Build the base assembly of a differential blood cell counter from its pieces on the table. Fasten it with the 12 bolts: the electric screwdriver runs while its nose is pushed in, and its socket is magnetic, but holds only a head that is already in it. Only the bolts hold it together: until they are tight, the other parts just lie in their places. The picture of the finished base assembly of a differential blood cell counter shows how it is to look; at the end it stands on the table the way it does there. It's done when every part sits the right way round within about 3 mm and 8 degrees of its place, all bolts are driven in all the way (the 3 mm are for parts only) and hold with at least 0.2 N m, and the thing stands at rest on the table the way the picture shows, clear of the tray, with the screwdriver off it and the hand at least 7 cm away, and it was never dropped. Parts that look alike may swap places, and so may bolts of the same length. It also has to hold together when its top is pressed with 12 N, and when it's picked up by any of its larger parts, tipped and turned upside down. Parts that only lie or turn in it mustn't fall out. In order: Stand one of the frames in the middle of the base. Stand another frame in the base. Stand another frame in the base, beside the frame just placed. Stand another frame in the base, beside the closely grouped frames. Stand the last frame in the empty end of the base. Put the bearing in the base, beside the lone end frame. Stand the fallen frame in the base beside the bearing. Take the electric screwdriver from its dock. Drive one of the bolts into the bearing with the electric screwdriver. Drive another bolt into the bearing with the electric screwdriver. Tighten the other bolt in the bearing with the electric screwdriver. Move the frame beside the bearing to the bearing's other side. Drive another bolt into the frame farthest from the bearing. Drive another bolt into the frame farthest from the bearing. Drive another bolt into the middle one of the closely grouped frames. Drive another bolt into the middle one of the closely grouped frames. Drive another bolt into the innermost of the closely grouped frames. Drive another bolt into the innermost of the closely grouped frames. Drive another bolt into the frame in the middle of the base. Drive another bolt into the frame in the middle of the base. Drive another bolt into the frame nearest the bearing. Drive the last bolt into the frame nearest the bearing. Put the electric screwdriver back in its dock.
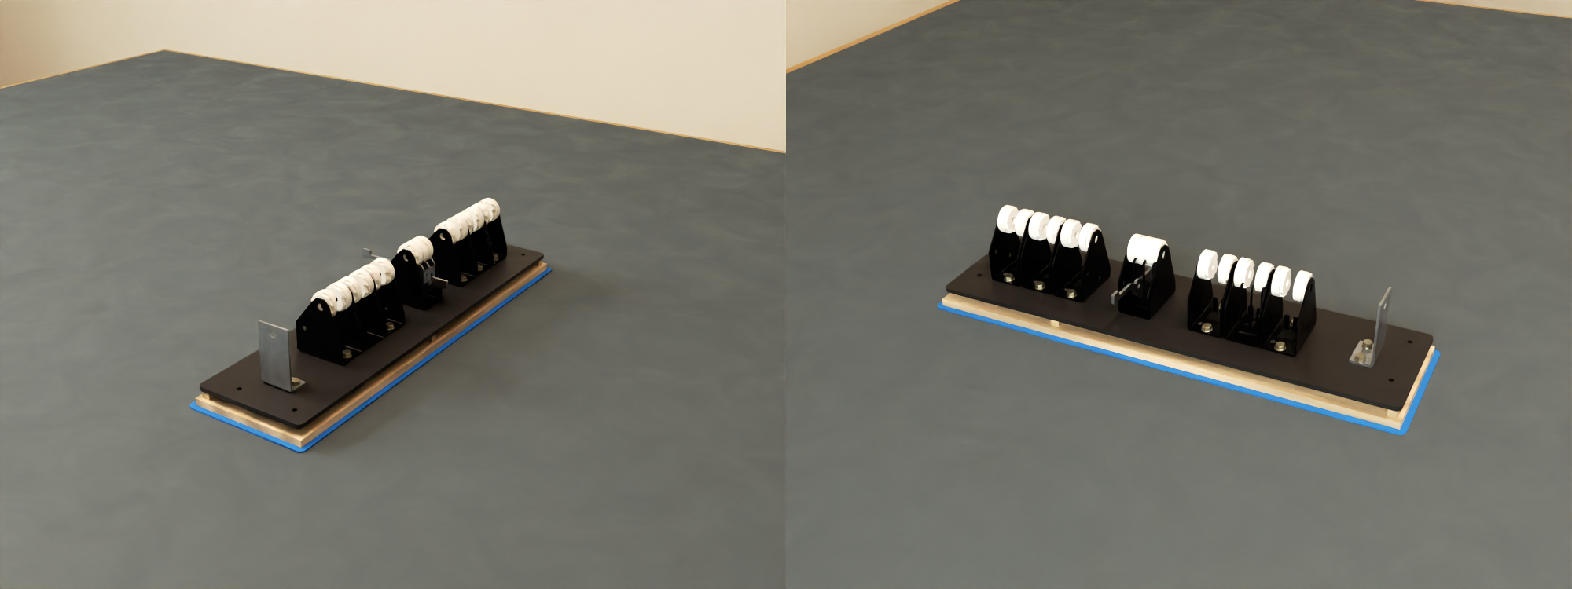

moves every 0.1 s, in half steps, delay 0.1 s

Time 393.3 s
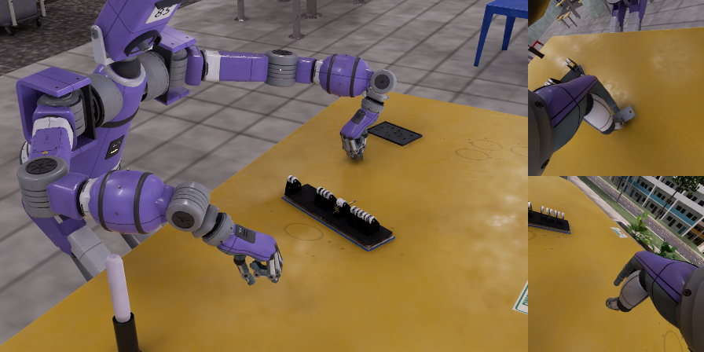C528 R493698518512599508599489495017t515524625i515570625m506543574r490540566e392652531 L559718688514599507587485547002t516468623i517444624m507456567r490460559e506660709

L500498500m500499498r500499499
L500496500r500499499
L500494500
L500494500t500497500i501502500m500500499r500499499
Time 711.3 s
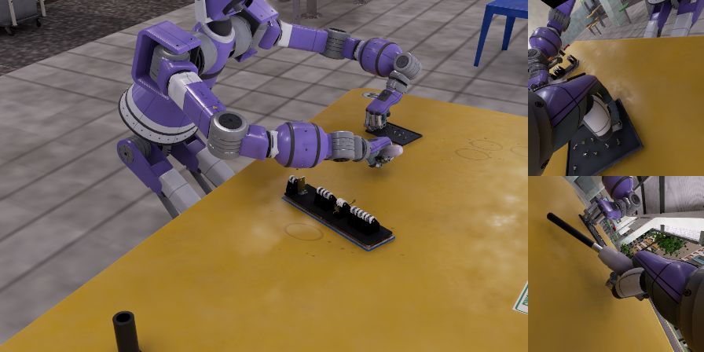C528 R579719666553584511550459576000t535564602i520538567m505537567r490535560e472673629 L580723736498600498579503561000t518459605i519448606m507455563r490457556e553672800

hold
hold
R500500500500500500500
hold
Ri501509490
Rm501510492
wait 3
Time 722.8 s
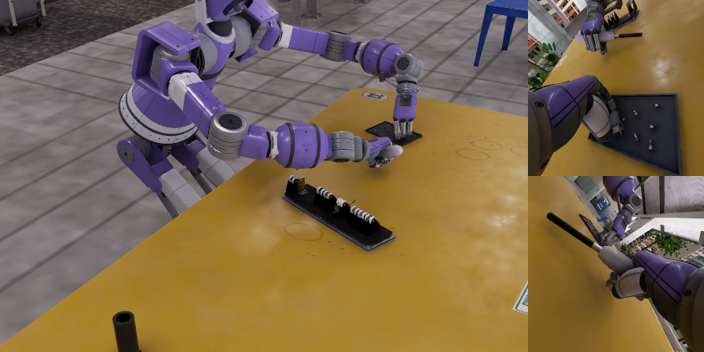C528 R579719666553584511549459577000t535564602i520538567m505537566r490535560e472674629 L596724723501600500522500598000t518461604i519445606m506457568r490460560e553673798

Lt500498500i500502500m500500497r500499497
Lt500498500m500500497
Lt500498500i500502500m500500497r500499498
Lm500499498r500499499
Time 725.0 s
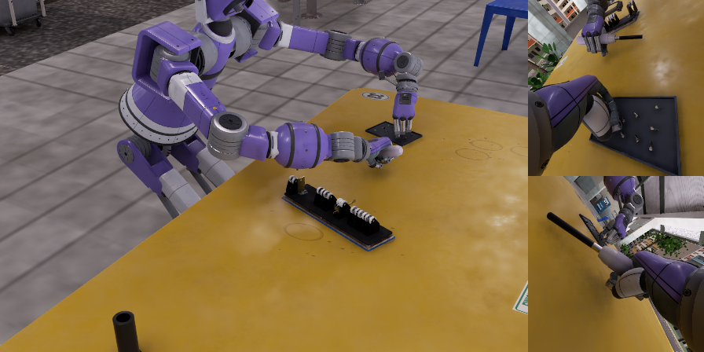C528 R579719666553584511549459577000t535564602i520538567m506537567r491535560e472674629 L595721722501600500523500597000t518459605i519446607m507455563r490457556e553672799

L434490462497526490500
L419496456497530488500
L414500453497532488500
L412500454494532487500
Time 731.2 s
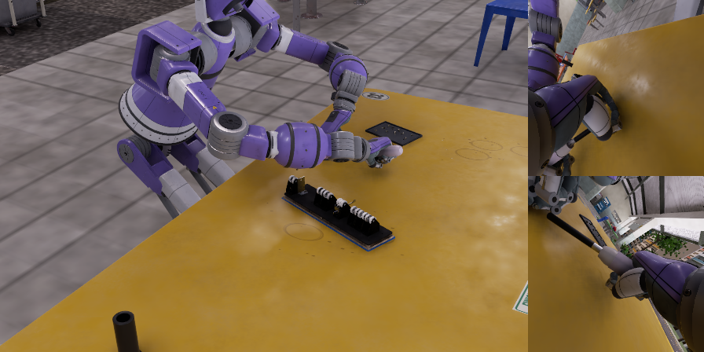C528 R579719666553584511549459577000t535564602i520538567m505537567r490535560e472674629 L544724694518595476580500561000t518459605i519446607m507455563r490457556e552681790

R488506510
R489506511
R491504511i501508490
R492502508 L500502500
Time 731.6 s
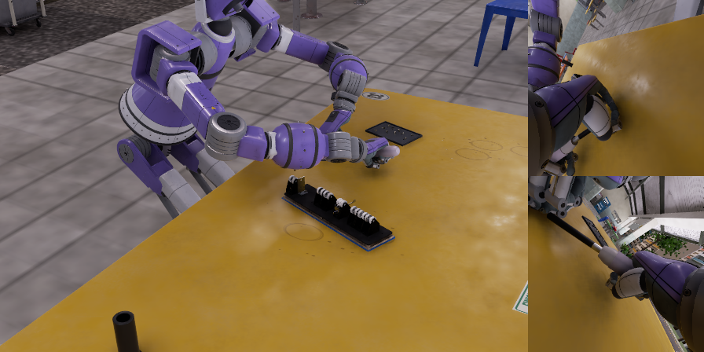C528 R576721669553584511549459577000t535564602i520538567m506537567r490535560e471674629 L544724694518595476580500561000t518459605i519446607m507455563r490457556e552681790

R495500505
hold
R501500502m499509492
R501502502
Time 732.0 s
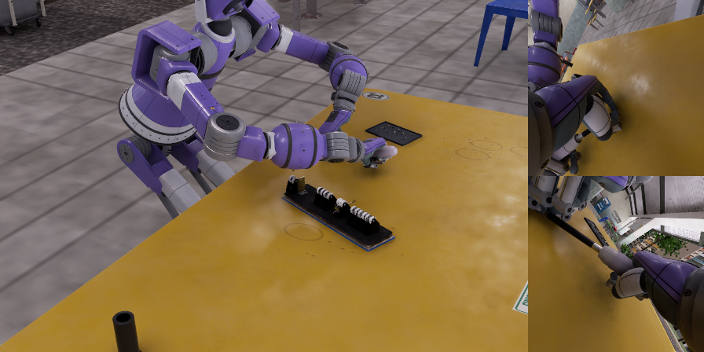C528 R576721669553584511549459577000t535564602i520538567m506537567r490535560e470674628 L544724694518595476580500561000t518459605i519446607m507455563r490457556e552681790

R500504500
R498504499r499509492
R496502499
R496500499
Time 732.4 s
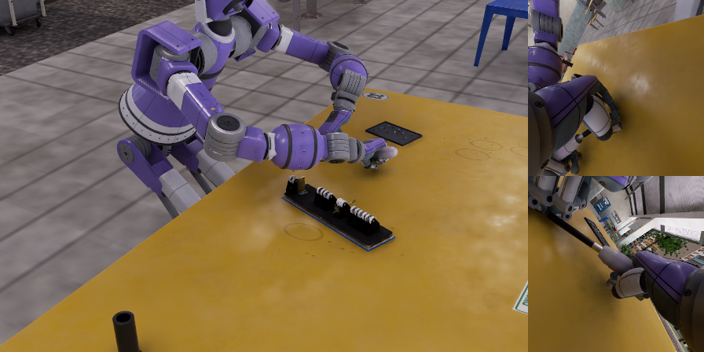C528 R576722669552584512550459576000t535564602i520538567m505537567r490535560e470674628 L544724694518595476580500561000t518459605i519446607m507455563r490457556e552681790

R496498499
R496496501i501508490
hold
R499496504m500510492
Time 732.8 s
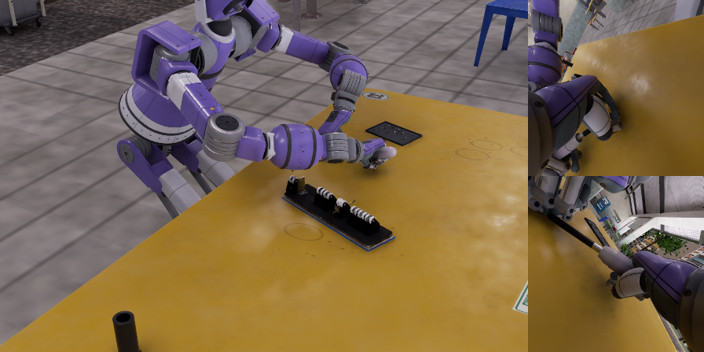C528 R575721669552584511550459576000t535564602i520538567m505537567r490535560e470674628 L544724694518595476580500561000t519459605i519446607m507455563r490457556e552681790

R502498506
R502498506
R502502506r500509493
R501504504
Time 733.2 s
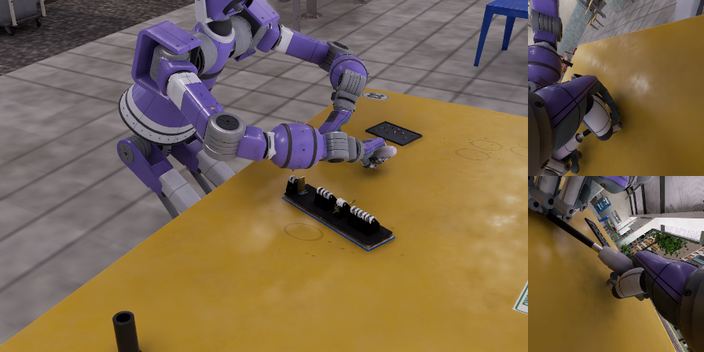C528 R575721670553584511549459577000t535564602i520538567m505537567r490535560e470674628 L544724694518595476580500561000t519459605i519447607m507455563r490457556e552681790

R500504500
R498504499m501510492
R494502500r499509493
R492502502
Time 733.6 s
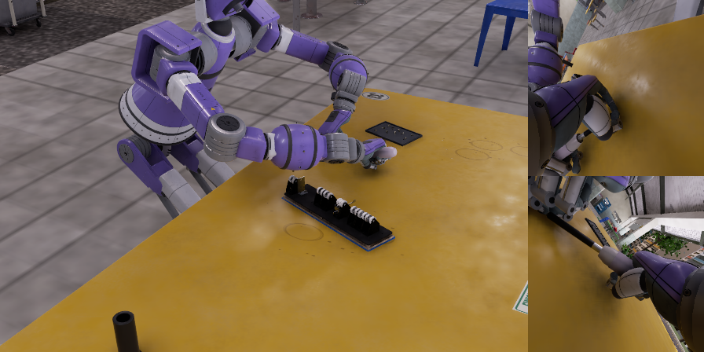C528 R575722670552584512550459576000t535564602i520538567m506537567r491535560e470674628 L544724694518595476580500561000t519459605i519446607m507455563r490457556e552681790

R491502507
R493502510
R495502512m500510492
R493504512
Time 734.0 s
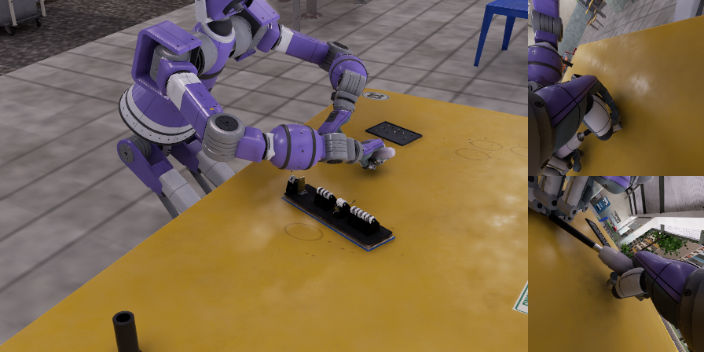C528 R574722670552584512550459576000t535564602i520538567m506537567r491535560e470674628 L543724694518595476580500561000t519459605i519447607m507455563r490457556e552681791

R495502512m499510492
R496502509
L503502497
R498506509
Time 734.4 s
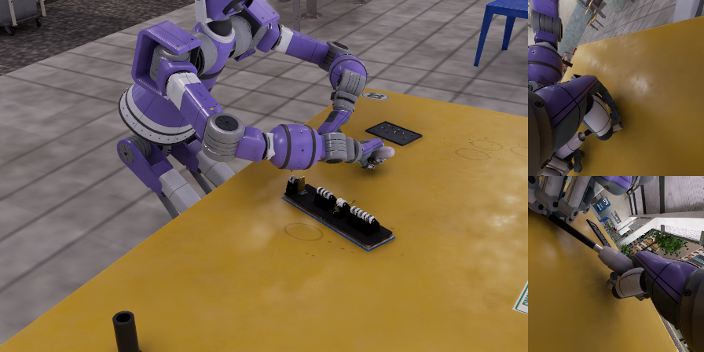C528 R574722671552584512550459576000t535564602i520538567m505537567r490535560e470674628 L543724694518595476580500560000t519459605i519447606m507455563r490457556e552681791

R497506505
R495506504 Lt499497499
R494504502
R492504502
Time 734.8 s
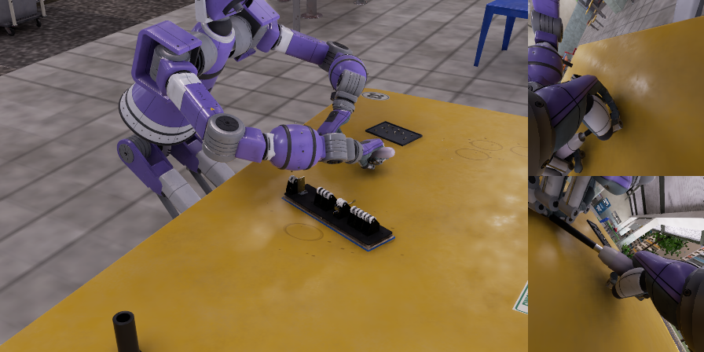C528 R574723671552585512550458576000t535564602i520538567m505537567r490535560e470674628 L543724694518595476580500560000t519459605i519447606m507455563r490457556e552681791

R493500504i501509490
R493498504
R494496508r499509494
R496498509m501510492
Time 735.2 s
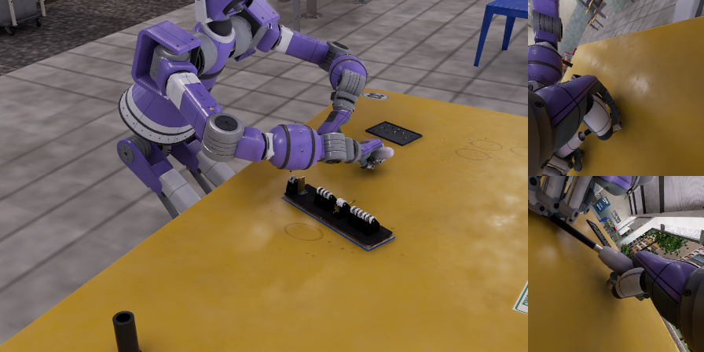C528 R574722671552585512550459576000t535564602i520538567m505537567r490535560e469674627 L543724694518595476580500560000t519459605i519447606m507455563r490457556e552681791

R497498511
Li500502500m500500501r500500501
R498502509
Lm500500502r500500502
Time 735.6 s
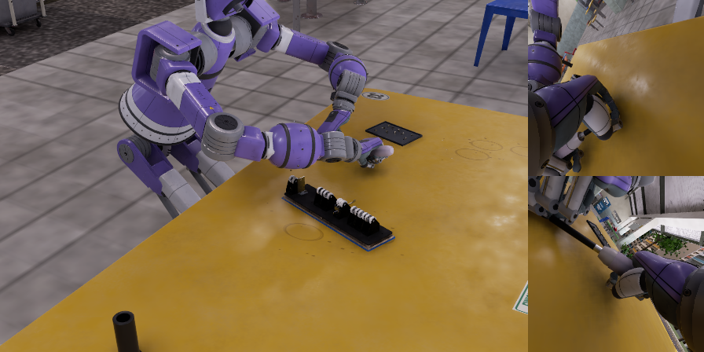C528 R574722671553584511549459577000t535564602i520538567m506537567r490535560e469673627 L543724694518595476580500560000t519458605i519447606m507455563r490457556e552681791

R499504504
R500502500
R503500497
R505498495m500510492
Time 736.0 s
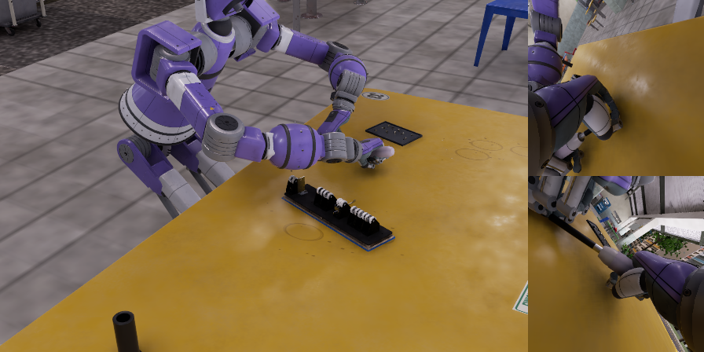C528 R574722671552584512549459576000t535564602i520538567m506537567r490535560e470674628 L543724694518595476580500560000t519458605i519447606m507455565r490457558e552681791

R503496497 Lt499498499
R503496497
Li501503499m500500499r500500499
Rm499510492r499509493
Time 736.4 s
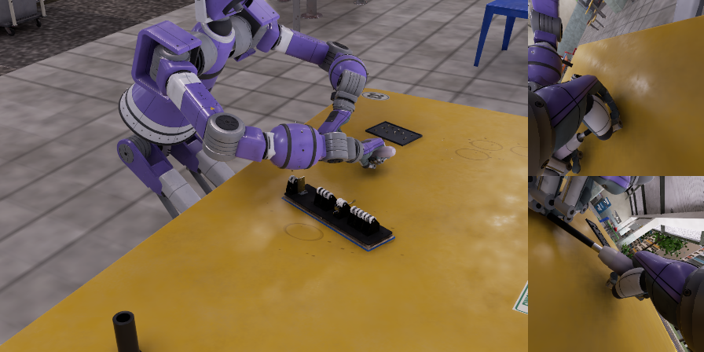C528 R575722670553584511549459577000t535564602i520538567m506537567r490535560e470674628 L544724694518595476580500561000t519459605i519447607m507455565r490457558e552681790

Lt499497499m500500498r500500498
hold
Lt499497498
Rr500509493
Lt500499499i500501499
Lt500500501i500499500
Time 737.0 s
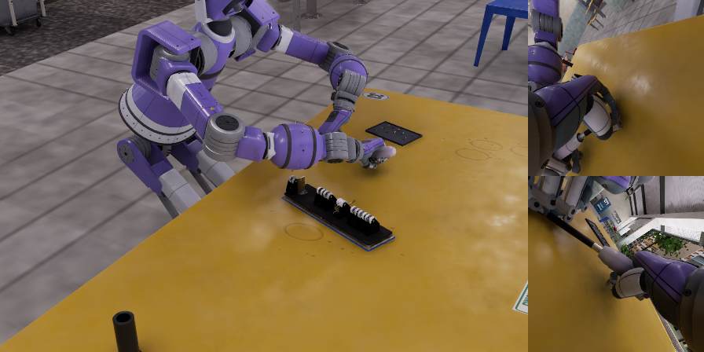C528 R575721670553584511549459577000t535564602i520538567m505537567r491535560e470674628 L544724693518595476580500561000t519459606i520447607m507455563r490457556e552681790

Lt500501500
Rm500510492 Lt500502500i500498500
Lt500503500i500497500
Lt500505501i500496501
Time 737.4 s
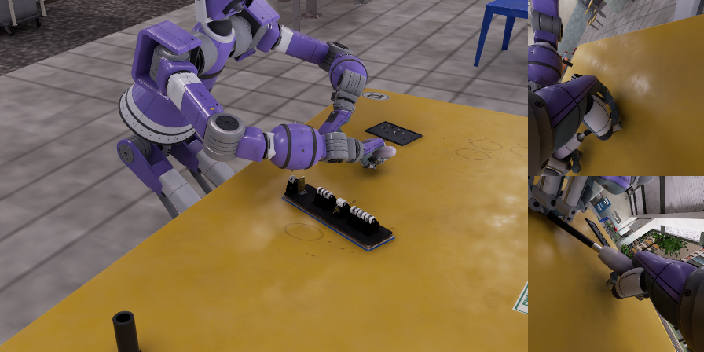C528 R575722670553584511549459577000t535564602i520538567m505537567r491535560e470674628 L544724694518595476580500561000t519460605i520445606m507455563r490457556e552681790

Lt500505501i500495502
hold
Rm501510492r499509493 Lt499504501i499496502
hold
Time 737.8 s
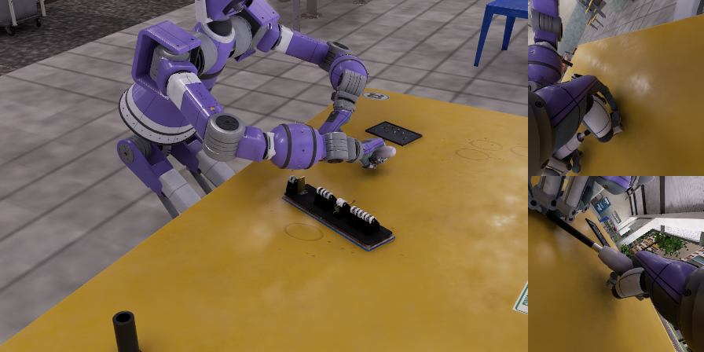C528 R575722670553584511549459577000t535564602i520538567m506537567r491535560e470674628 L544724694518595476580500561000t519464606i519443606m507455563r490457556e552681790

hold
Li499497502
hold
Lt500500501
Rm499510492
Li500497501
hold
Lt501500500
R501498498
R507494490 Li500499501
R517488481r498508492 Lt500499500
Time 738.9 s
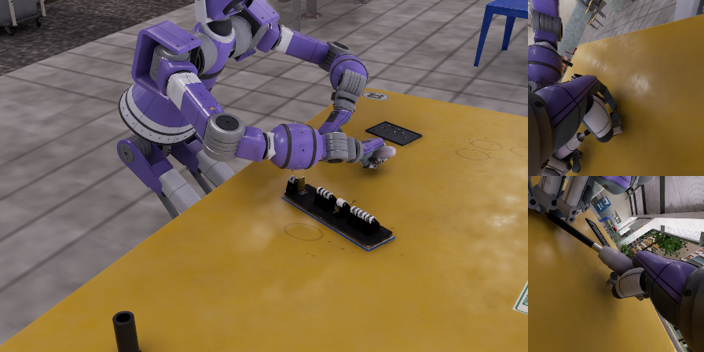C528 R575721670553584511549459577000t535564602i520538567m505537567r491535560e470674628 L544724694518595476580500561001t519464606i519441607m507455563r490457556e552681790

R527482472 Li500500501
R534478464
R537478461r499509493
R535478461
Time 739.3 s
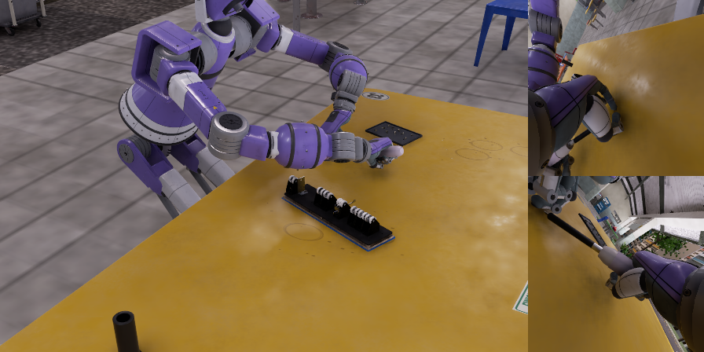C528 R582718662553584511549459577000t535564602i520538567m505537567r490535560e475674631 L544724693518595476580500561000t519463606i519441607m507455563r490457556e552681790

R529482469
R519488480r500509493
R509492489 Li500500501
hold
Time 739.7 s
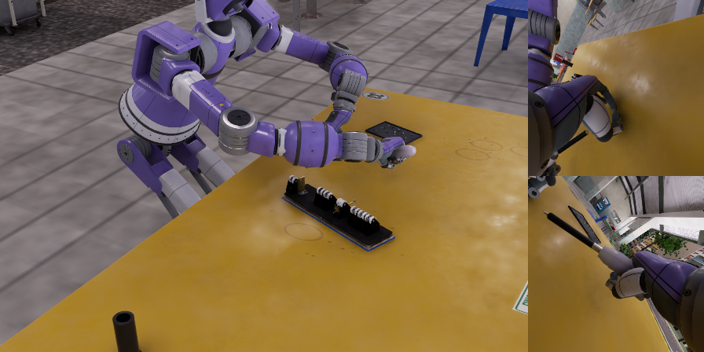C528 R586715658553584511549459577000t535564602i520538567m505537567r490535560e479673634 L544724693518595476580500561000t519463606i519442607m507455563r490457556e552681790

hold
Rm501510492
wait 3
Li501500501
hold
Rm499510492
hold
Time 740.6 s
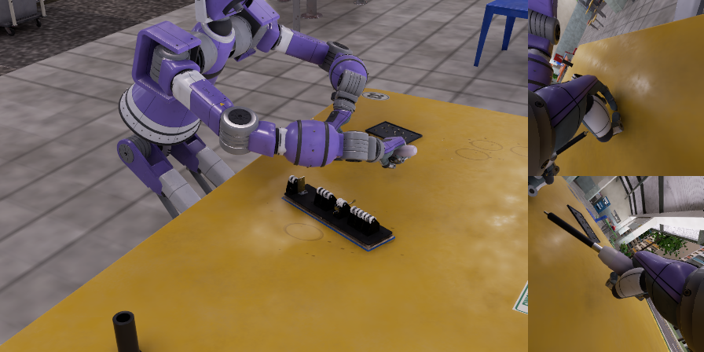C528 R586715658553584511549459577000t535564602i520538567m505537567r491535560e479672634 L544724693518595476579500561000t519463606i520442607m507455563r490457556e552681790

hold
Li500501501
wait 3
Li499500500
hold
hold
Rr499509494
hold
hold
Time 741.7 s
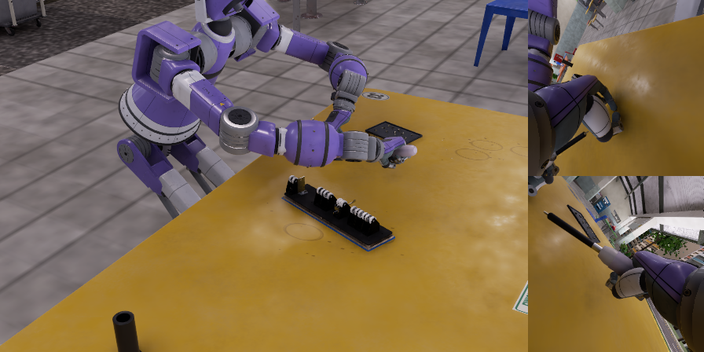C528 R586715658553584511549459577000t535564602i520538567m505537567r490535560e479672634 L544724693518595476580500561000t519463606i519442607m507455563r490457556e552681790

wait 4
Rr499509493 Li501500500
hold
Rm501509492
hold
hold
hold
Li499500500
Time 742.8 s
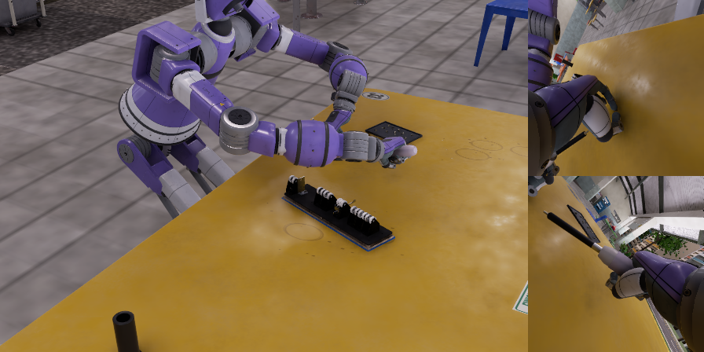C528 R586715658553584511549459577000t535564602i520538567m505537567r490535560e479672634 L544724694518595476580500561000t519463606i519442607m507455563r490457556e552681790

Rm500510492
hold
hold
Rm499510492
hold
hold
hold
Lt501501500
Li501500501
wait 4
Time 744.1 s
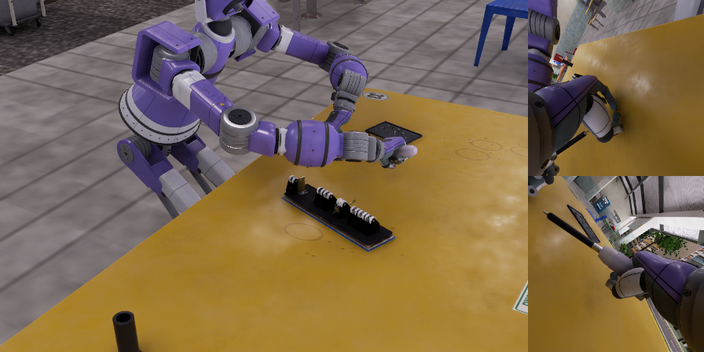C528 R586715658553584511549459577000t535564602i520538567m505537567r490535560e479672634 L544724693518595476579500561000t520464606i520442607m507455563r490457556e552681790

hold
hold
Rm500510492 Lt499500500
hold
Li499501500
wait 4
Rr499509492
Rm501510492
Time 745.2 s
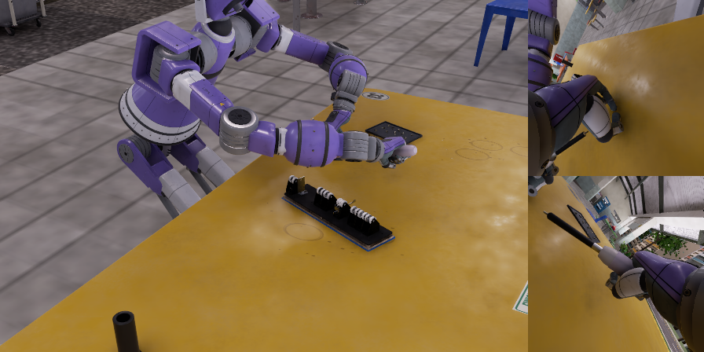C528 R586715658553584511549459577000t535564602i520538567m505537567r490535560e479672634 L544724693518595476580500561000t519464606i519442607m507455563r490457556e552681790

hold
Li501500500
Rr499509493
Li501500501
Rm500510492
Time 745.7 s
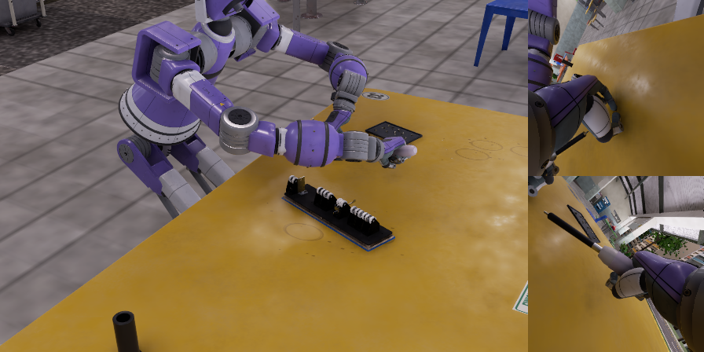C528 R586715658553584511549459577000t535564602i520538567m506537567r490535560e479672634 L544724693518595476579500561000t519464606i520442607m507455563r490457556e552681790

hold
Rm499510492
hold
hold
hold
Li499500500
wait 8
Rr499509494 Li501500501
R503490497i501508489 L501494504
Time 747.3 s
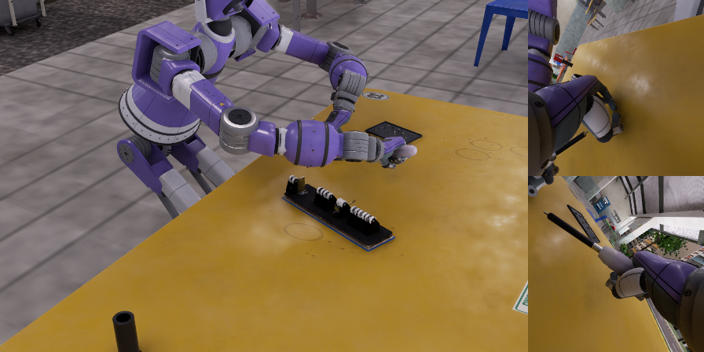C528 R586715658553584511549459577000t535564602i520538567m505537567r490535560e479672634 L544724693518595476580500561000t519464606i519442607m507455563r490457556e552681790

R508476492 L500478508500498500500
R496460485496496493500 L505462519503486503500m500500501r500500501
R467450478488488478500 L518454536507468509500i499499500m500501506r500501505
R439442473483482467500r500509493 L530450550508452514500t499501501m500502507r500502507
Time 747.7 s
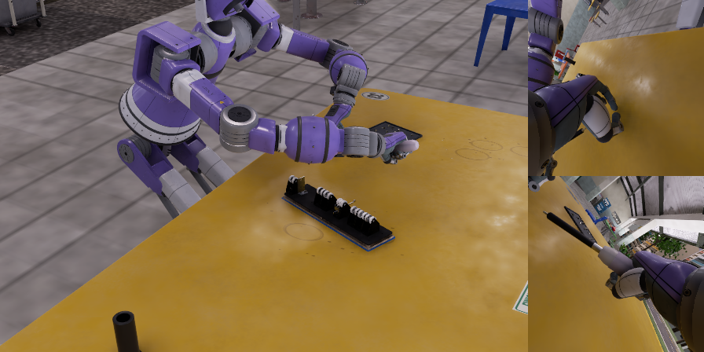C528 R585708655558581510544459580000t535564602i520538567m505537567r490535560e476670631 L545718698518596480573501569000t519464606i520442608m507456565r490458557e553678795

R424440473479478462500 L536446556509444516500i499499500m500501507r500502507e493454564
R418440473478476458500m501510493 L537446560509442516500m500500506r500501505
R418442473478476456500 L540446562508442514500i499500500
R418442473478476456500i501509490 L540446564508442514500r500500502
